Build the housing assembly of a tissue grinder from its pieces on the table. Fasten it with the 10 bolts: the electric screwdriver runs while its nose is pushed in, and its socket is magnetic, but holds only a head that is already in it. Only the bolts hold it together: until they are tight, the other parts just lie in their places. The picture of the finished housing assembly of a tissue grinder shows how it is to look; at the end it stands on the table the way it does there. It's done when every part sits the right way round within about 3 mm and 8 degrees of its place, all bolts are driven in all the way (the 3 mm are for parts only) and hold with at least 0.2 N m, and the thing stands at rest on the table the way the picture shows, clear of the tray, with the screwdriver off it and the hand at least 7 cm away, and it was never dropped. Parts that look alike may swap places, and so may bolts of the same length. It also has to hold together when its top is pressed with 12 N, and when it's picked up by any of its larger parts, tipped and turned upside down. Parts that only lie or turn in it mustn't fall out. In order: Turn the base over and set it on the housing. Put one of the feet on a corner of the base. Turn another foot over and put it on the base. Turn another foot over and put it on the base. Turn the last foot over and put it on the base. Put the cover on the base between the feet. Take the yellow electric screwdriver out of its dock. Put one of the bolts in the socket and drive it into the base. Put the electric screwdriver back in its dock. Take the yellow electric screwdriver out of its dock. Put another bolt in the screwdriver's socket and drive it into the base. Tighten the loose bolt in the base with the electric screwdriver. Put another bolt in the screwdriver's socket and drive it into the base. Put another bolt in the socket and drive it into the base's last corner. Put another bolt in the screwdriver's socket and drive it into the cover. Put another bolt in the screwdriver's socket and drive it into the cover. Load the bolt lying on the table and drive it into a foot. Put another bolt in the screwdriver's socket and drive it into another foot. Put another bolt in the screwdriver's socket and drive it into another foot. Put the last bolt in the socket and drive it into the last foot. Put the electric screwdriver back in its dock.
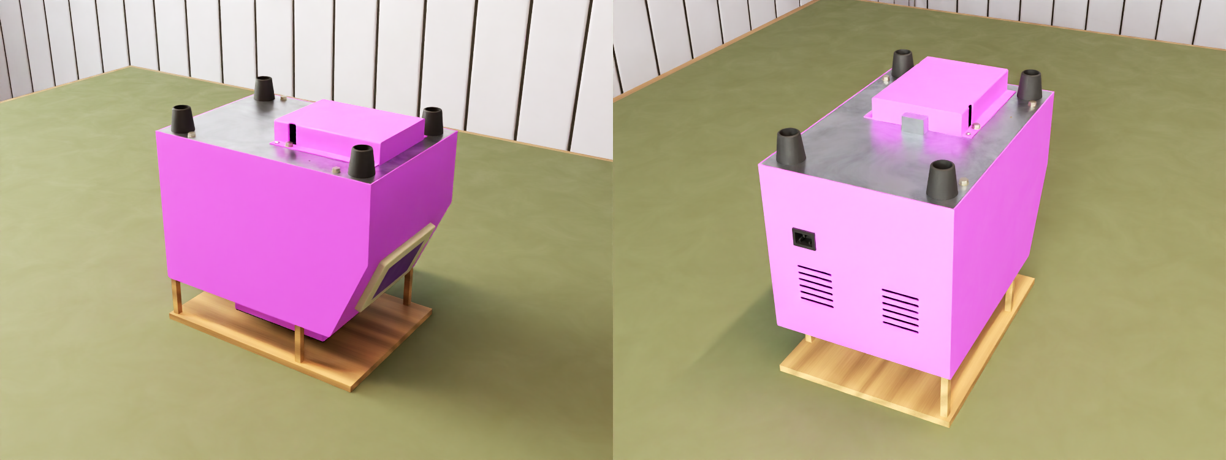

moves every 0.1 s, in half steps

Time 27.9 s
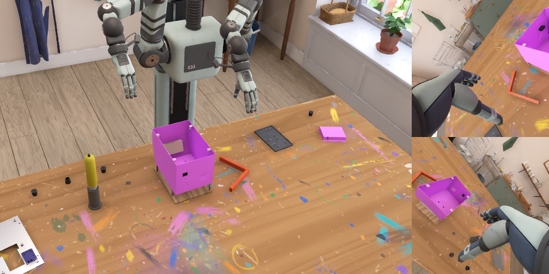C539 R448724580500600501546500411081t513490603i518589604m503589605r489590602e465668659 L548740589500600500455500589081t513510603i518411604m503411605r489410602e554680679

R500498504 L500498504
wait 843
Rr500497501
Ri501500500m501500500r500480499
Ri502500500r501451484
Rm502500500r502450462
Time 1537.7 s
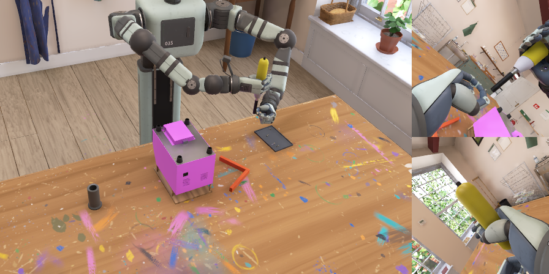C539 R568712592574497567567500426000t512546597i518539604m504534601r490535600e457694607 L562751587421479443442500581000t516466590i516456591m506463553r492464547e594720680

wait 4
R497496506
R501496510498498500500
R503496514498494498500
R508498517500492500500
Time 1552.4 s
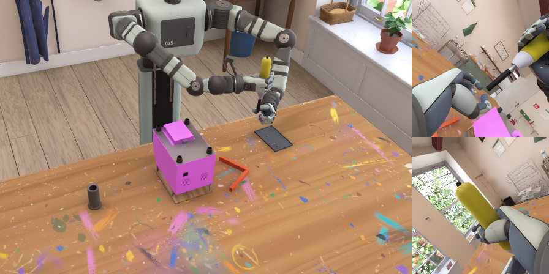C539 R571713596570496571571499430000t512546597i518539604m504534601r490535600e460697608 L562751587421479443442500581006t515474591i515447592m506463562r492466556e594720680

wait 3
L498498504
L507500509
L514502515
L516502514
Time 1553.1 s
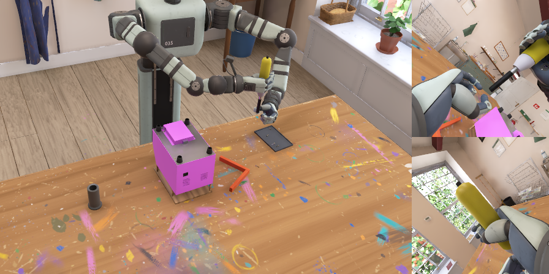C539 R571713596570496571571499430000t512546597i518539604m504534601r490535600e460697608 L564751589421479443442500581006t515474591i515447592m506463562r492466556e595720681

L516502514
hold
L500498504
hold
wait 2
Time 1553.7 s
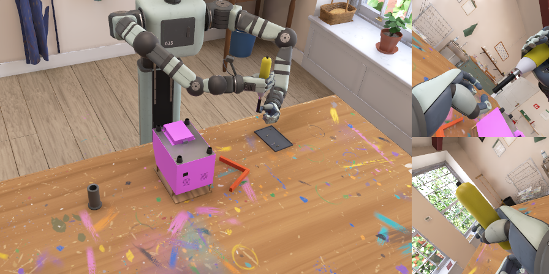C539 R571713596570496571571499430000t512546597i518539604m504534601r490535600e460697608 L566752591421479443442500581006t515474591i515447592m506463562r492466556e595720683

hold
L496498502
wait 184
L498498502t500498500i500501500
R496490502 L501502508504498496500t500497499i500502499r500500499
R494484503 L503506514509496489500t500495498i500504498m500500498r500500498
R492474503498502500500 L507514525516492478500t501494497i501506497m500500497r500500497
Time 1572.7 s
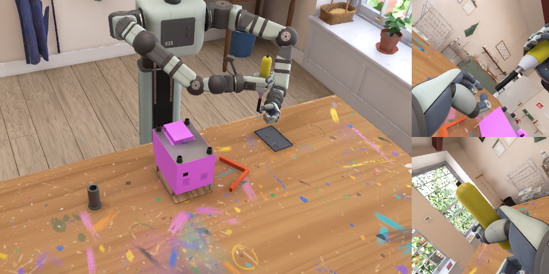C539 R571711596570496571571499430000t512546597i518539604m504534601r490535600e460696608 L567753592421483441440499580002t515471590i515449591m506463562r492466555e596718684

R488466503498506500500 L512522537525490467500t500501501i500499501m499500501r500500501
R482458504498510500500 L515528545532488458500m499500502
R476454503500516500500 L518534550537486454500m500500502
R470454501500524500500 L518536552541484453500
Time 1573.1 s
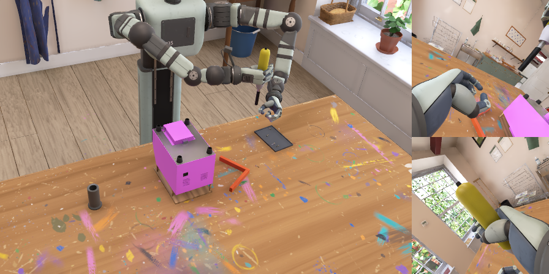C539 R568704596575495565565499424000t512546597i518539604m504534601r490535600e455687609 L571761600427519434433500574003t515472591i515449592m505463562r492466556e600705694

R466454502498528500500 L518538552543484453500
R462456502498528500500 L516538551543484455500
R464456500500528500500 L517538548545484455500
R468460501500526500500 L517540546548484457500
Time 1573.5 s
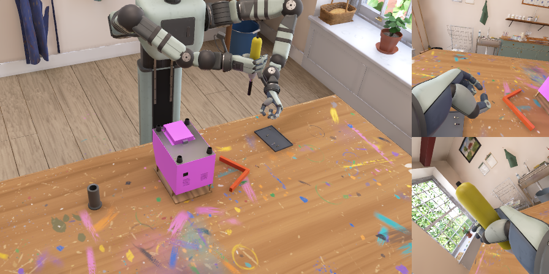C539 R562695595588495548548499412000t512546597i518539604m504534601r490535600e446674612 L576771611449562440424501565004t515472591i515449592m505463562r492466556e598691699

R470466501498524502500 L517540546548484459500
R478474500498518502500 L517540546550484458500
R486482502498510500500 L517540546550484460500
R492490501500504500500 L517542542548486463500
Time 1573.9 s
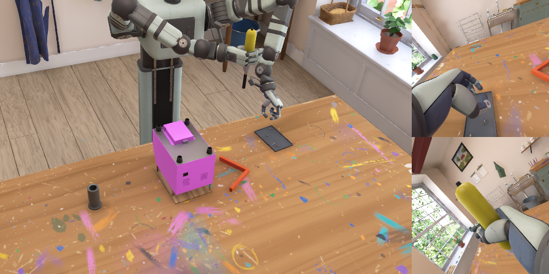C539 R558689595593495536536498407000t512546597i518539604m504534601r490535600e442667616 L581781622478591464418503557004t515472591i515449592m505463562r492466556e587677684

L514546541548486465500
L512550533541486469500
L507554525532488476500
L502556516521494488500
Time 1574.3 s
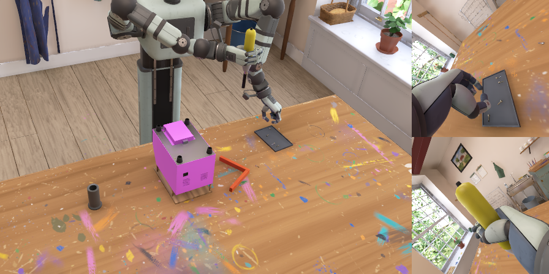C539 R558689594593495535535499406000t512546597i518539604m504534601r490535600e442666616 L586792630502600492414506551004t515472591i515449592m505463562r492466556e572680662

L499552510510496495500
L497538506504498498500
L496522502
L496510500
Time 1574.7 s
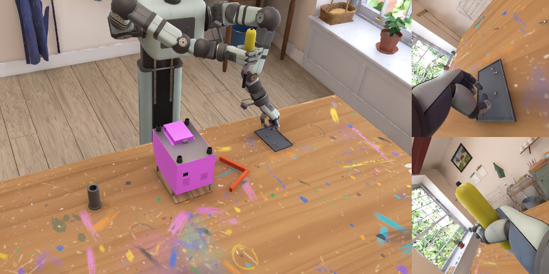C539 R558689595593495536535499407000t512546597i518539604m504534601r490535600e442666616 L586801632504600497413505549004t515472591i515449592m505463562r492466556e569688656

hold
hold
hold
hold
hold
L498498502
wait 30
L498500502
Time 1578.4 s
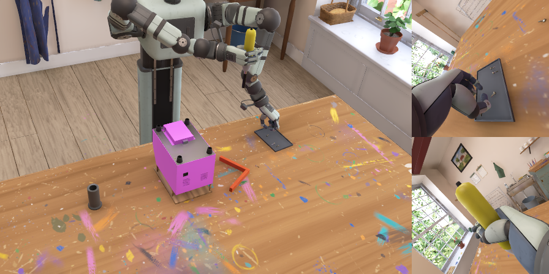C539 R558689595593495536535499407000t512546597i518539604m504534601r490535600e442666616 L586801632504600497413505549004t515472591i515449592m505463562r492466556e569688656

L498508500500504500500
L498516500500506500500
L500526500500510500500
L500530498500512498500
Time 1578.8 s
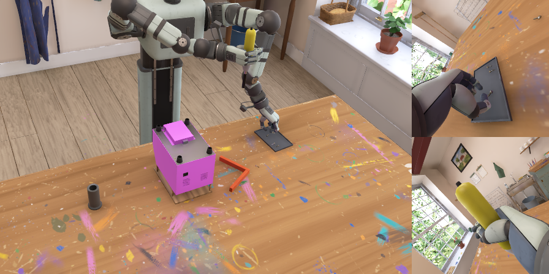C539 R558689595593495536535499407000t512546597i518539604m504534601r490535600e442666616 L586805631504600497416505553004t515472591i515449592m505463562r492466556e570691655

L500528500500508498500
L498520500498504500500
L496510502
L498504502500502500500
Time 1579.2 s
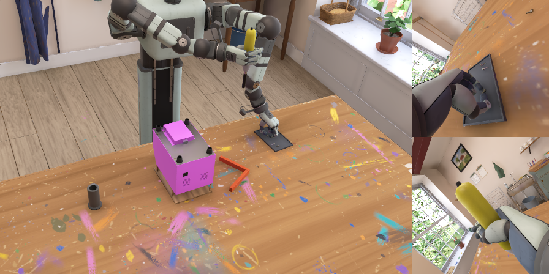C539 R558689595593495536535499407000t512546597i518539604m504534601r490535600e442666616 L586810631504600496418506557003t515472590i515449592m505463562r492466556e571696654

L498502502
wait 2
R498498502 Lt500501501
hold
Lt500502501
hold
Lt500501501
L498502502t500499500i500501500
Lt500497499i500503499m500500499r500500499
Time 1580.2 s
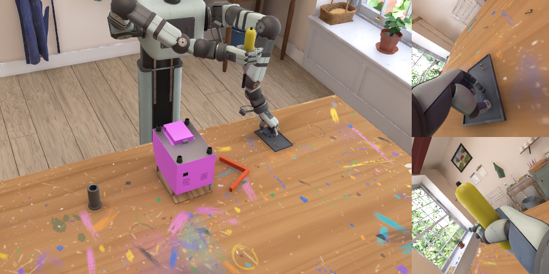C539 R558689595593495536536499407000t512546597i518539604m504534601r490535600e442666616 L586810631504600496418506557003t515472590i515449591m505463562r492466556e571696655

L498504502t501495498i501506498m500500497r500500497
Lt501495498i501505498
Lm500500497r500500498
Lt500497500i500502500m500500497r500500498
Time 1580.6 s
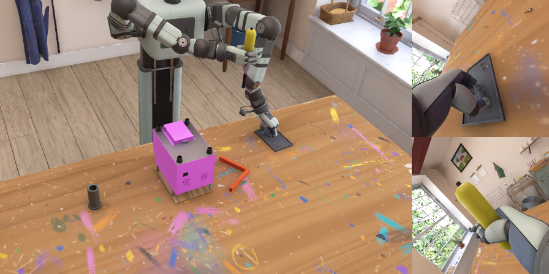C539 R558689595593495536535499407000t512546597i518539604m504534601r490535600e442666616 L586810631504600496418506557000t515467588i516454589m506463558r492466553e571696654

Lr500500498
Lt500497500i500502500m500500497r500500498
Li500503499r500500498
L498500502t500497499m500500498r500500498
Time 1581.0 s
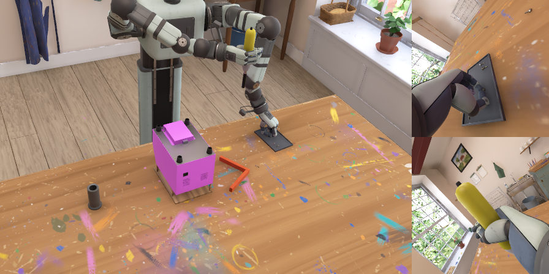C539 R558689595593495536535499407000t512546597i518539604m504534601r490535600e442666616 L586810631504600496418506557000t515466588i516454590m506463555r492466550e571696654

Li500504499m500500498r500500498
Li501504499r500499498
Lm500499498
Lt501496499
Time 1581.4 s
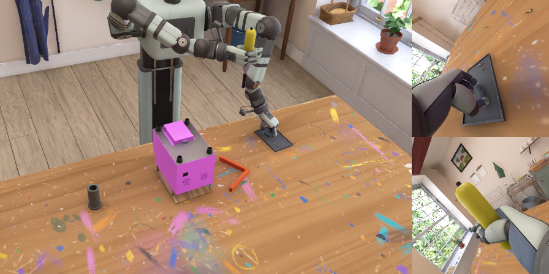C539 R558689595593495536535499407000t512546597i518539604m504534601r490535600e442666616 L586810631504600496418506557000t515466589i516455590m506463553r492465548e571696654

Lr500499499
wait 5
L498500502
hold
Li500504498
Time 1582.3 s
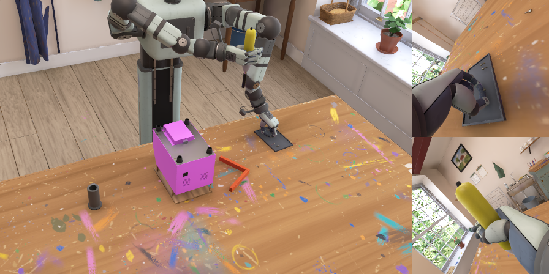C539 R558689595593495536535499407000t512546597i518539604m504534601r490535600e442666616 L586810631504600496418506557000t515466589i516455590m506462552r492464547e571696654

L498498502
hold
hold
hold
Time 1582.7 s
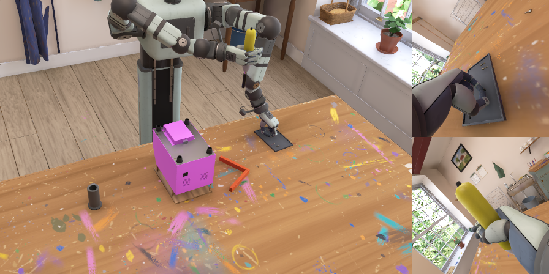C539 R558689595593495536535499407000t512546597i518539604m504534601r490535600e442666616 L586810631504600496418505557000t515466589i516455591m506462552r492464547e571696654

L498498502
hold
hold
L498496502
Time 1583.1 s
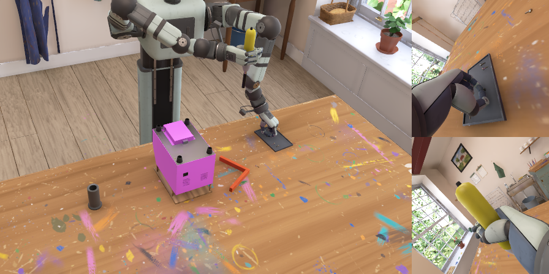C539 R558689595593495536536499407000t512546597i518539604m504534601r490535600e442666616 L586810631504600496418505557000t515466589i516455591m506462552r492464547e571696655

hold
L498494502
L498490500t500496498i501505498
L498484500
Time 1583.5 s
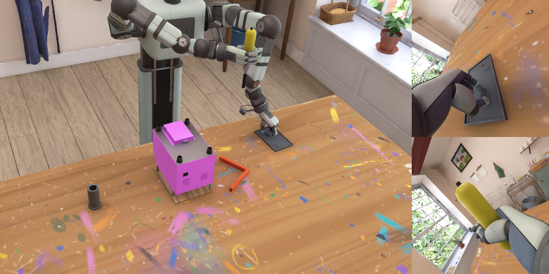C539 R558689595593495536536499407000t512546597i518539604m504534601r490535600e442666616 L586809631504600496418505557000t515466589i516455591m506462552r492464547e571695655

L498480502
L498476502t500495498
L498472502
L498478502
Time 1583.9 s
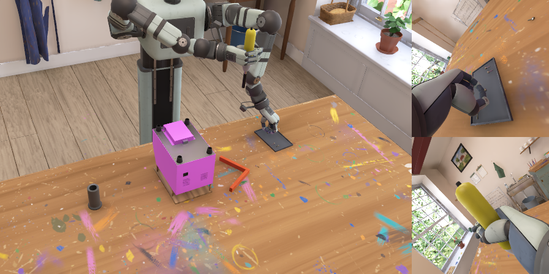C539 R558689595593495536536499407000t512546597i518539604m504534601r490535600e442666616 L586804631504600496418505557000t515466590i516455591m506462552r492464547e571690656

L498488502
hold
hold
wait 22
L498496500
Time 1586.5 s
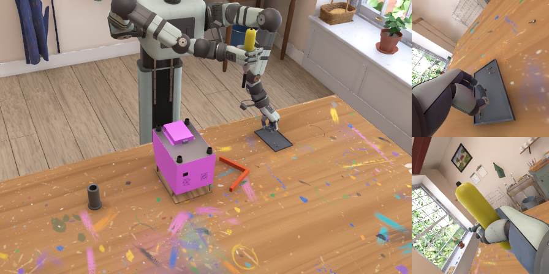C539 R558689595593495536535499407000t512546597i518539604m504534601r490535600e442666616 L586803631504600496418505557000t515465590i516455591m506462552r492464547e571689657

L498488502500498500500
L498476502500494500500e503486508
L498464502500492500500
L496456502500494500500
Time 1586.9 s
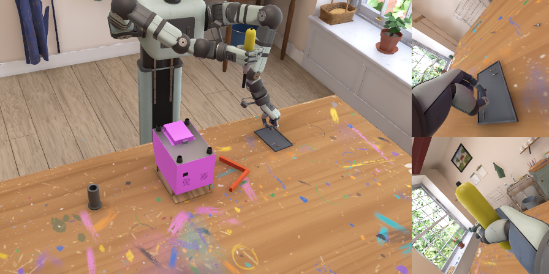C539 R558689595593495536536499407000t512546597i518539604m504534601r490535600e442666616 L586799631504600497416505554000t515465590i516455591m506462552r492464547e571685658

L496454500
L496460500500502500500
L496472498500508500500
L496482496500514500500
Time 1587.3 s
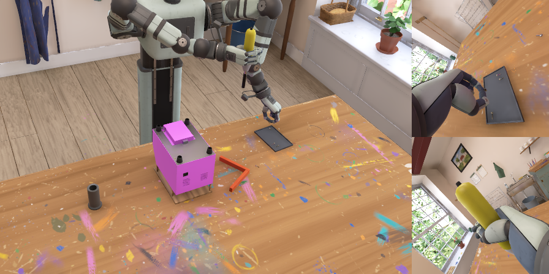C539 R558689595593495536536499407000t512546597i518539604m504534601r490535600e442666616 L586791631504600496417505556000t515465590i516455591m506462552r492464547e570678662

L496488496500520498500
L494492497500522500500
L493492495500520500500
L496492496500520500500
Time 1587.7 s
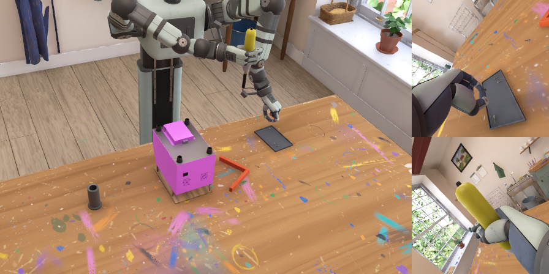C539 R558689595593495536536499407000t512546597i518539604m504534601r490535600e442666616 L585789630504600496426505567000t515465590i516455591m506462552r492464547e573676666

L496492496498522500500
L495492494498520500500
L493494495500520500500
L496494496500520500500
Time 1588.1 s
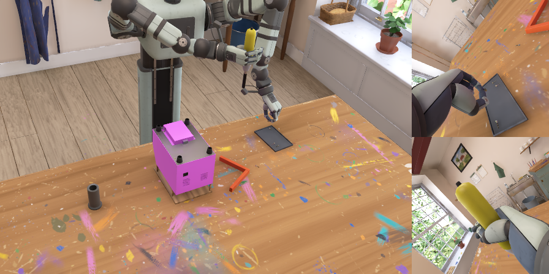C539 R558689595593495536536499407000t512546597i518539604m504534601r490535600e442666616 L584788628503600495438506578000t515465590i516455591m506462552r492464547e577675671

L496492496500520500500
Ri498483491 L494492497500520500500
L494492497500520500500
L495492494500520500500
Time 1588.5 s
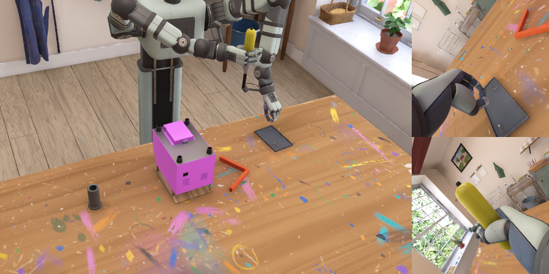C539 R558689595593495536536499407000t512546597i518540604m504534601r490535600e442666616 L584786627503600495450506586000t515465590i516455591m506462552r492464547e580674676

Ri498482490 L495492494498520500500t501495497
L494494497498522500500
L494492497500522500500
L493490495500518502500
